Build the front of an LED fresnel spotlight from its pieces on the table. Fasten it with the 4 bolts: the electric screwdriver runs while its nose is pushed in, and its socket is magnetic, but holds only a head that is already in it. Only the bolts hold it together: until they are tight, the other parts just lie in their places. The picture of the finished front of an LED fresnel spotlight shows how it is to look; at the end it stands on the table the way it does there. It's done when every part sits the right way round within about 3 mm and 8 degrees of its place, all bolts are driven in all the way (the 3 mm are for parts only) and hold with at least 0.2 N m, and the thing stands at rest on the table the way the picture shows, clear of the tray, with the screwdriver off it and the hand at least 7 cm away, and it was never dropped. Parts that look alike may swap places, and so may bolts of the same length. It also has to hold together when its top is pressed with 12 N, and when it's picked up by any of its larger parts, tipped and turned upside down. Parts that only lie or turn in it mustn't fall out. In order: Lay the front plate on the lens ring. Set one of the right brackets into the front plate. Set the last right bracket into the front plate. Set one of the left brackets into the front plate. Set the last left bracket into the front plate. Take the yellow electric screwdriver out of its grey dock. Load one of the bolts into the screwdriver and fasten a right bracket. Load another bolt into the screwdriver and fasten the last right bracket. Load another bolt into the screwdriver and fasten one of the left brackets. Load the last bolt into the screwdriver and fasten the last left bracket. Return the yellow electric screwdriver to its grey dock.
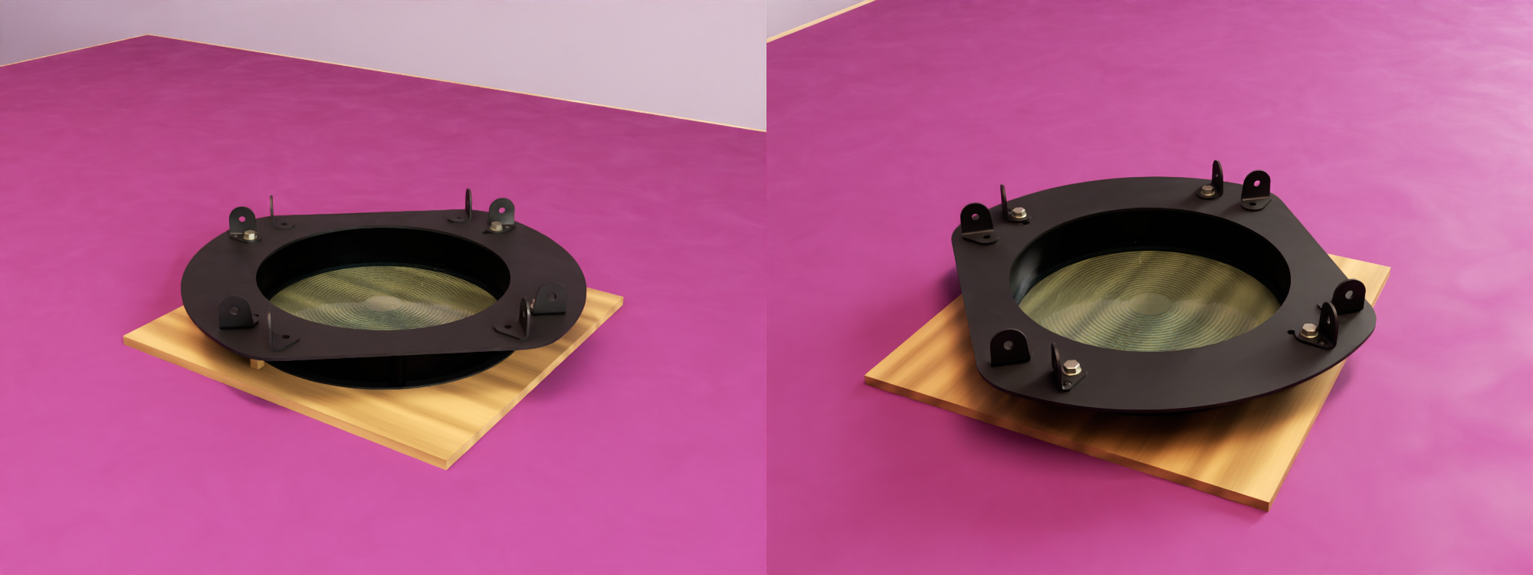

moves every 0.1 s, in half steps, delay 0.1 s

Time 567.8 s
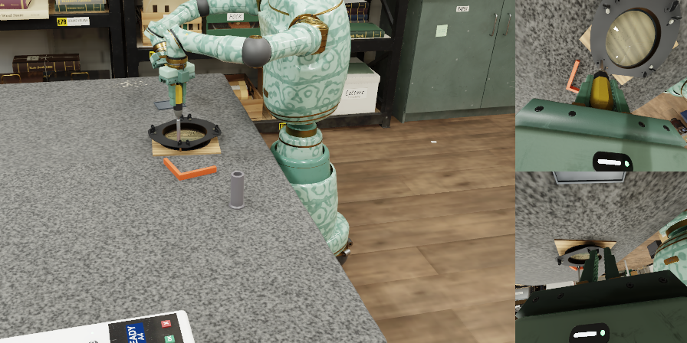C528 R433711824538578451580499560013e452654910 L446695734499600501571499570029e509635697

L504498506
L502498506
L500498506
L500498502
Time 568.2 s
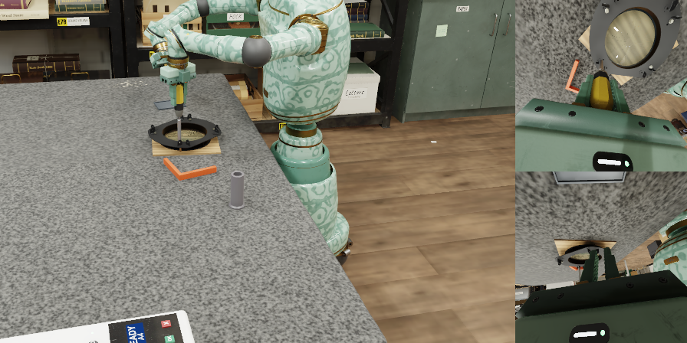C528 R433711824538578451580499560013e452654910 L446695734499600500571500570029e509635697

L500500498
L500502498
L500502498
hold
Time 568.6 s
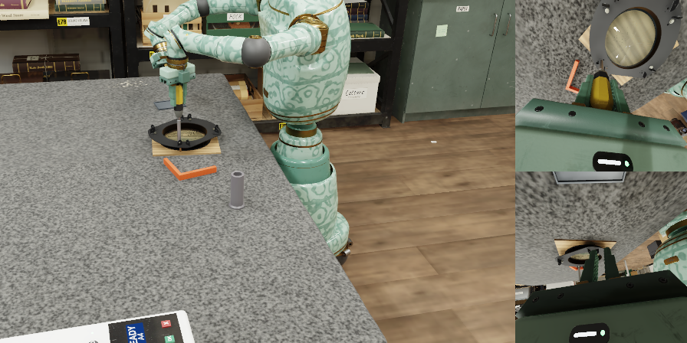C528 R433711824538578451580499560013e452654910 L446696734500600501571500570029e509636697

hold
hold
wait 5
L502502502
L502508502
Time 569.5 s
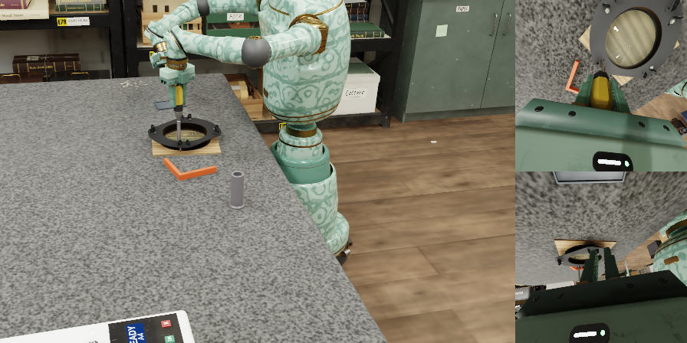C528 R433711824538578451580499560013e452654910 L446696734500600501571500570029e509636697

L500510500
L500512500
hold
hold
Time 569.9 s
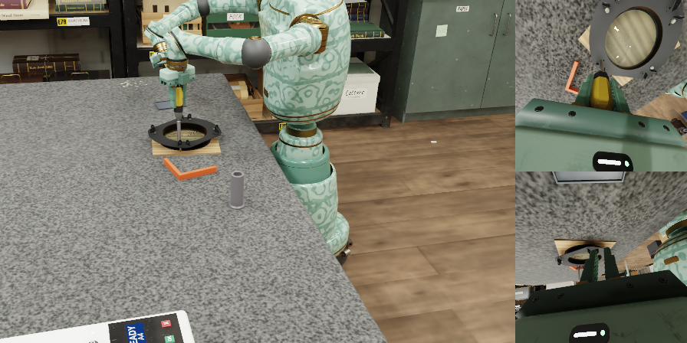C528 R434711825538578451580499560013e452654910 L446697734500600501571500570029e509636698

L502508500
hold
hold
L500508500
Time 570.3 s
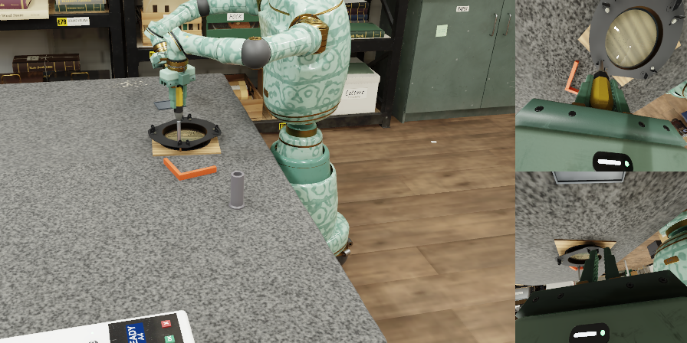C528 R434711825538578451580499560013e452654910 L446697734500600500571500570029e509637698

L500510500
hold
hold
hold
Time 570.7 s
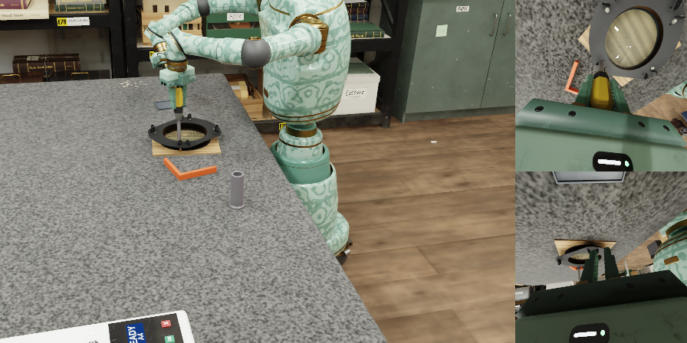C528 R434711825538578451580499560013e452654910 L446698734500600500571500570029e508637698

hold
L502508500
L502510500
hold
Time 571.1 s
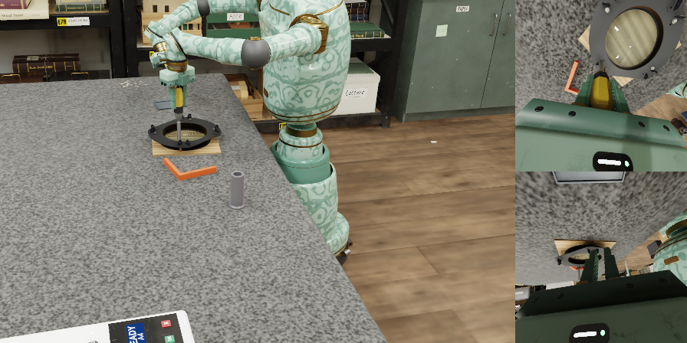C528 R434711824538578451580499560013e452654910 L446698734500600500571500570029e509637698

hold
hold
L500508500
L500510500
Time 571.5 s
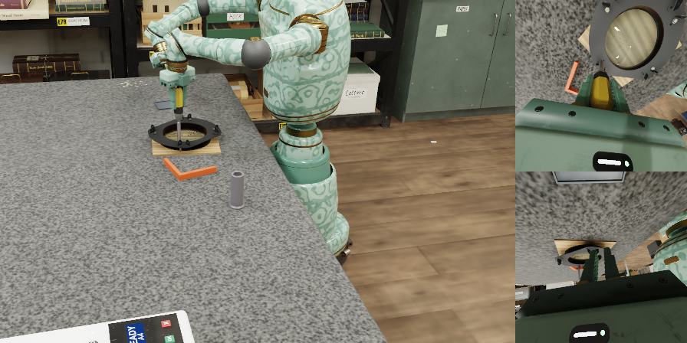C528 R434711825538578451580499560013e452654910 L446698734500600500571500570029e509637698

hold
hold
hold
hold
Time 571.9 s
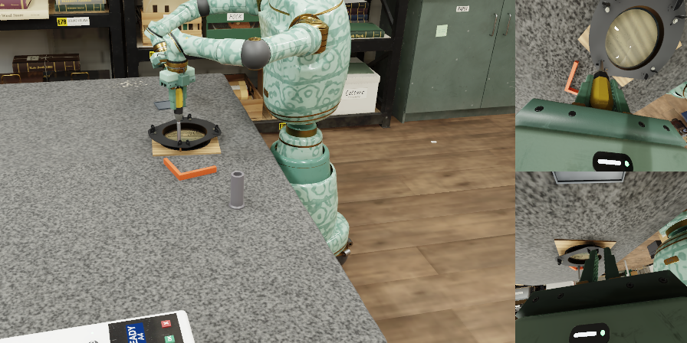C528 R434711825538578451580499560013e452654910 L446699734500600500571500570029e508637698

L502510500
hold
hold
hold
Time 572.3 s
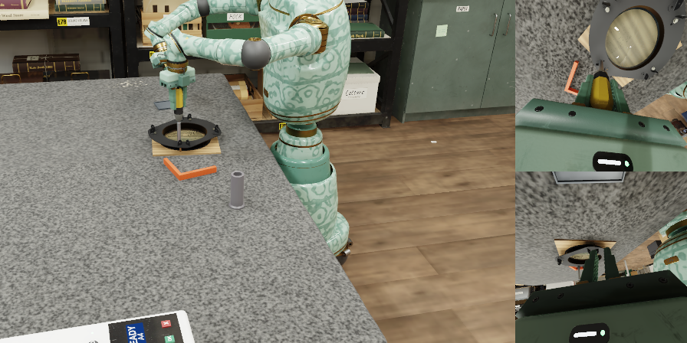C528 R434711825538578451580499560013e452654910 L446699734499600500571500570029e509637698

hold
L500510500
hold
hold
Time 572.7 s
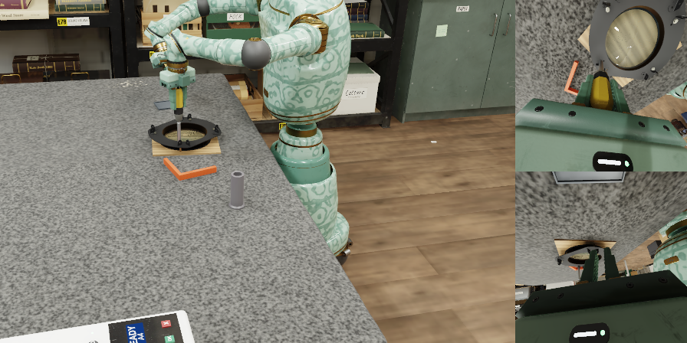C528 R434711825538578451580499560013e452654910 L446699734500600500571500570029e509637698

hold
hold
hold
hold
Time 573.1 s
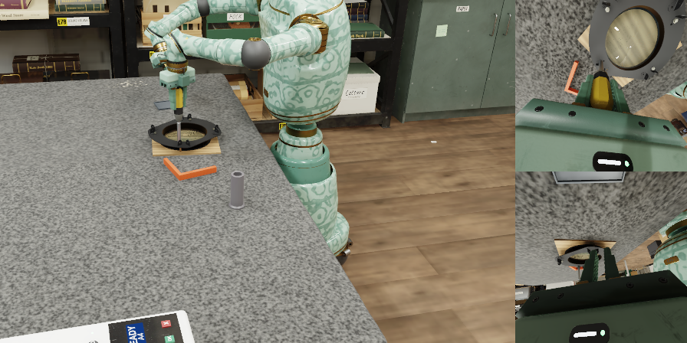C528 R434711825538578451580499560013e452654910 L446699734500600500571500570029e508637698

Le502530498
hold
hold
hold
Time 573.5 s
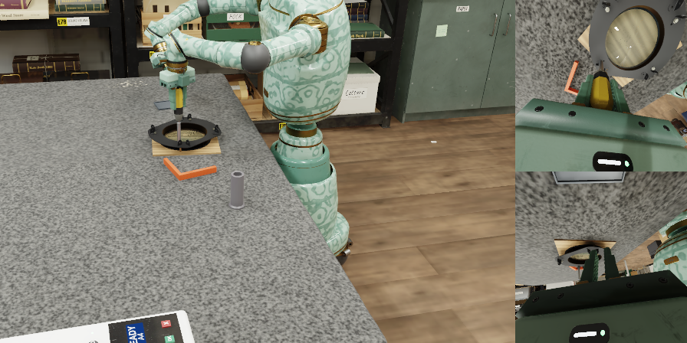C528 R434711825538578451580499560013e452654910 L446699734500600500571500570029e508640698

hold
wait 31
L500506500
L500500500
L500492500
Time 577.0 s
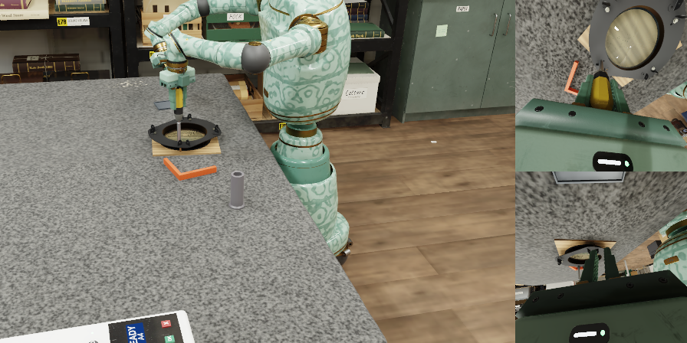C528 R434711824538578451580499560013e452654910 L446699734500600500571500570029e509640698

L502486500
L502474500
L500452500
L502438500
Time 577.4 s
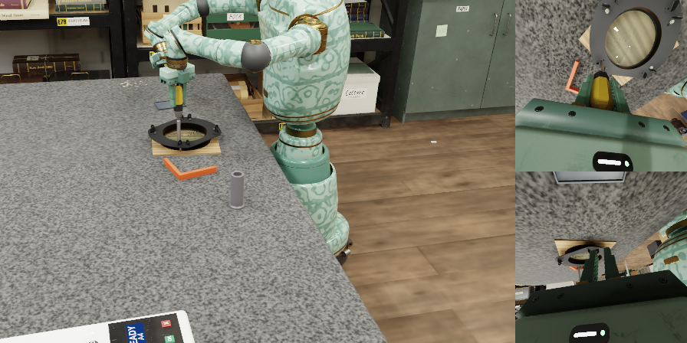C528 R433711824538578451580499560013e452654910 L446695734499600501571500570029e509639697

L502430500
L504430496
L507432488500496500500
L518446469500492500500
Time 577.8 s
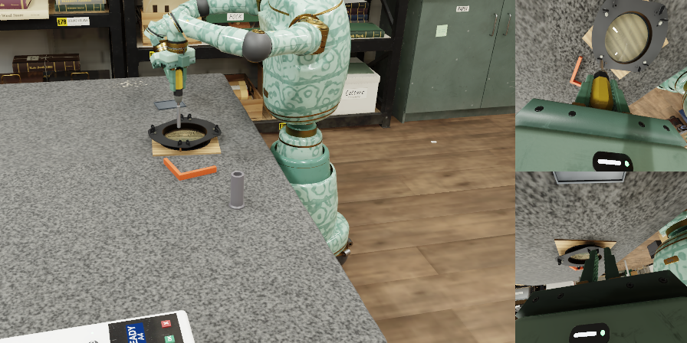C528 R433711824538578451580499560013e452654910 L446681734499600501571500570029e509631698

L537470442500484500500
L552488421500478498500
L558494413500476498500
L560496413500476500500
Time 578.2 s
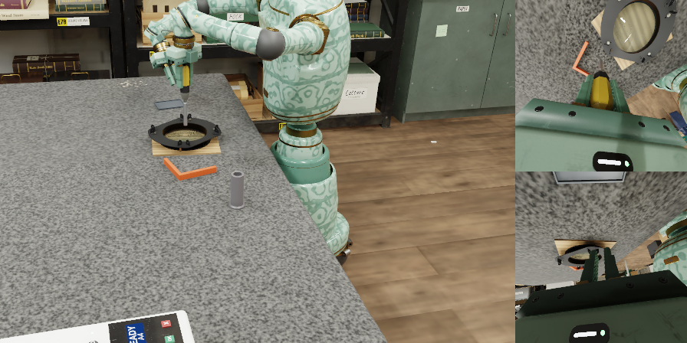C528 R433711824538578451580499560013e452654910 L456675718500600501560500580029e523628690

L558496413500476500500
L556494413500476498500
L556496413498476498500
L556498415498476500500
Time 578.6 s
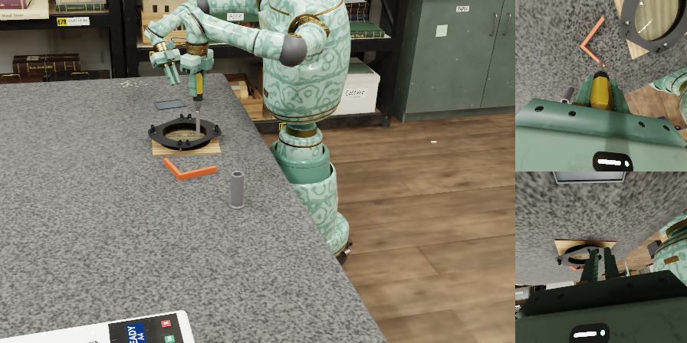C528 R433711824538578451580499560013e452654910 L468674700500600501545499589029e538630685

L556498413500476500500
L556498411500476500500
L556498411500478500500
L554498413498478498500
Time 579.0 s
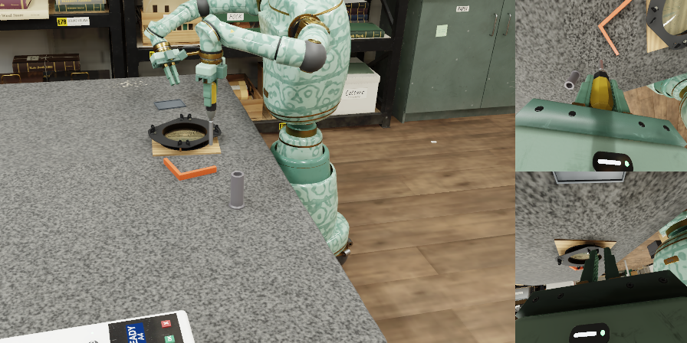C528 R433711824538578451580499560013e452654910 L478674683499600501531499595029e548632683

L554500415498476498500
L554500413498476500500
L556500411500476500500
L554502417500478500500
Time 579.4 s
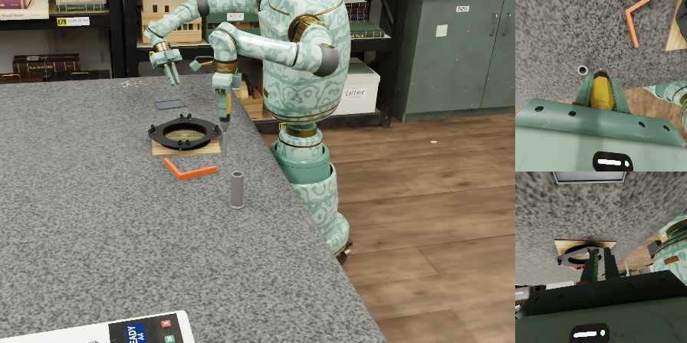C528 R433711824538578451580499560013e452654910 L491675662499600501513499599029e559636683

L546504428498480500500
L535510448498486500500
L519516473498492500500
L507516490
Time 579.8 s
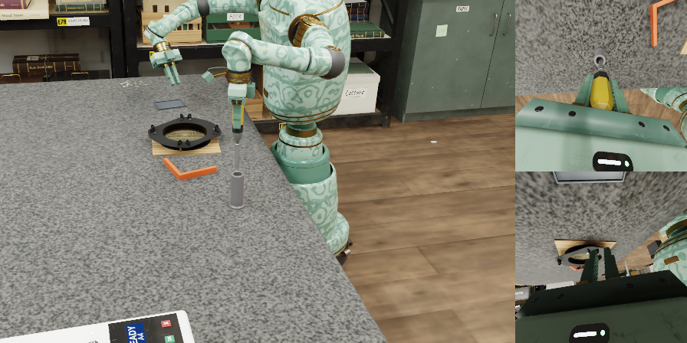C528 R433711824538578451580499560013e452654910 L498677651499600501502499600029e562637683

hold
hold
hold
hold
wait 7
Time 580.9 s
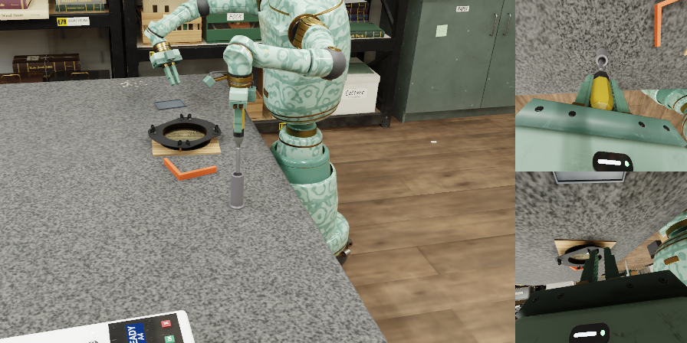C528 R433711824538578451580499560013e452654910 L499679651499600500502500600029e563637683

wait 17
L500500502
L500508502
L500520502
L500532502
L502542502
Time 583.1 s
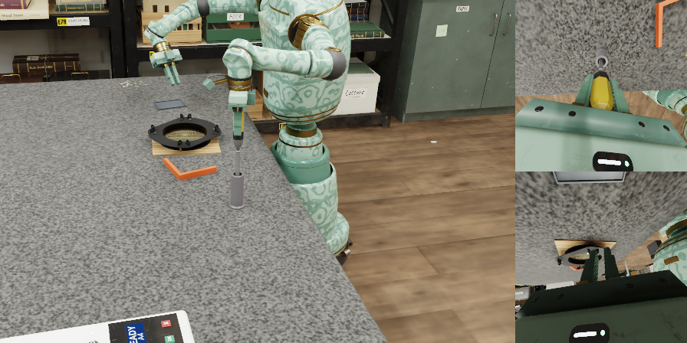C528 R433711824538578451580499560013e452654910 L498682651499600500502500600029e563638683

L502550500
L502556500
L502556500
L500552500
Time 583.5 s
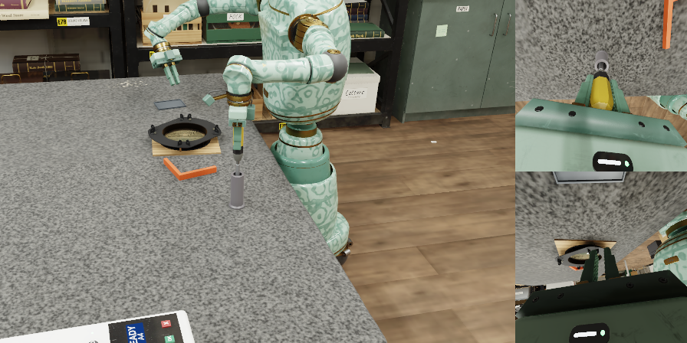C528 R433711824538578451580499560013e452654910 L498693651499600500502500600029e564639683

L500544500
L502532502
L502520502
L502512504
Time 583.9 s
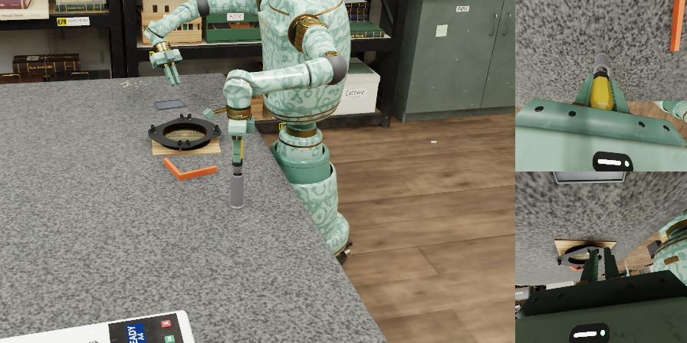C528 R433711824538578451580499560013e452654910 L498702651499600500502500600029e564641683

L500510504
L502508502
L502508502
L502506500
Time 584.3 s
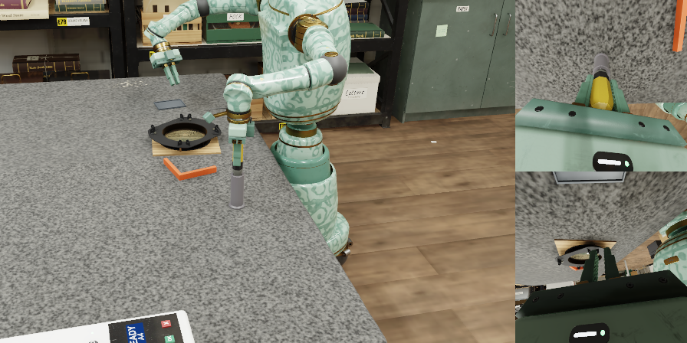C528 R433711824538578451580499560013e452654910 L498705651499600500502500600029e564641683

hold
hold
hold
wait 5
L500500500500500500519
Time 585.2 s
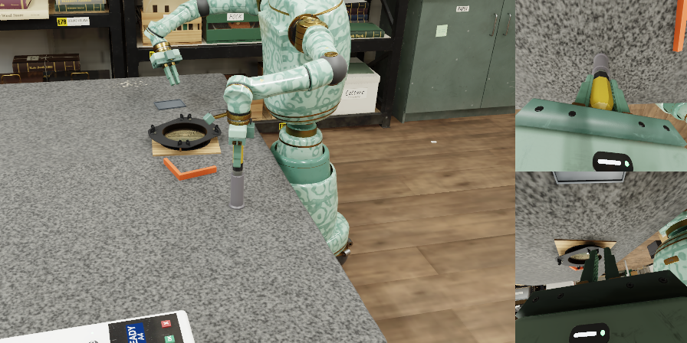C528 R433711824538578451580499560013e452654910 L498706651499600500502500600029e564641683

hold
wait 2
L502496500
L502484500
L502468500
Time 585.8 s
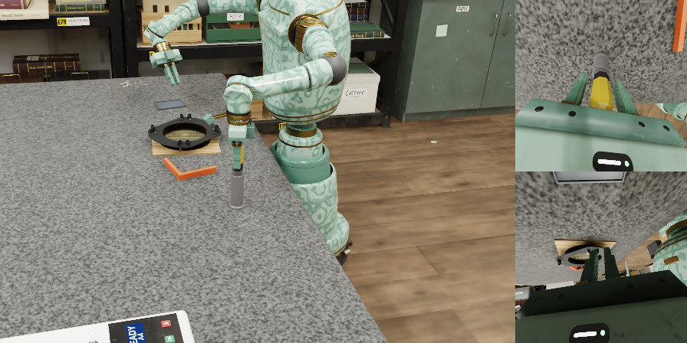C528 R433711824538578451580499560013e452654910 L498706651499600500502500600048e564641683

L502448502
L500434502
L500430500
L502434500
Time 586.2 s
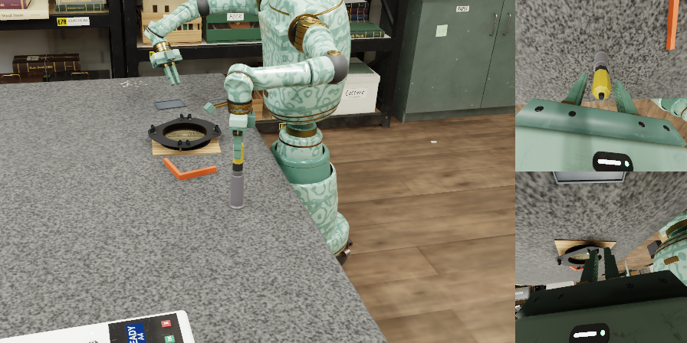C528 R433711824538578451580499560013e452654910 L499696651499600500502500600048e565640683

L502450500
L500466502
L500484502
hold
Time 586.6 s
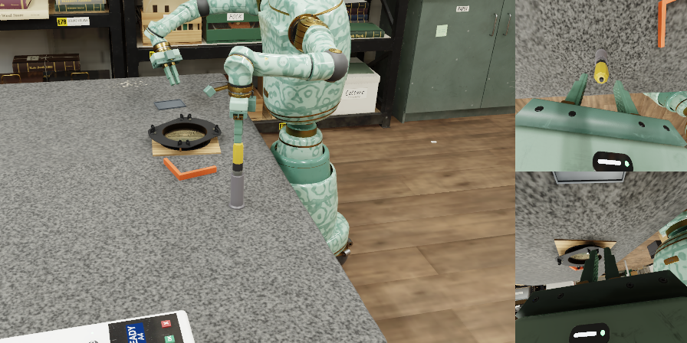C528 R433711824538578451580499560013e452654910 L499685651499600500502500600048e564639683

hold
hold
hold
hold
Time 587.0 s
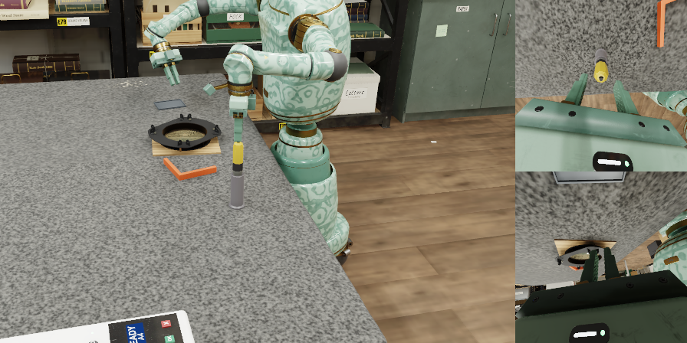C528 R433711824538578451580499560013e452654910 L499685651499600500502500600048e564639683

hold
hold
hold
hold
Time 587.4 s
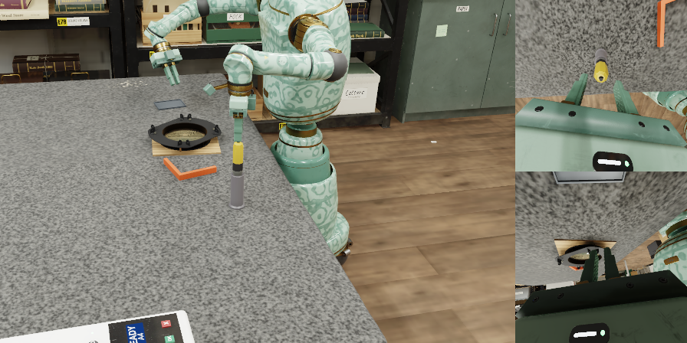C528 R433711824538578451580499560013e452654910 L499685651499600500502500600048e564639683

done
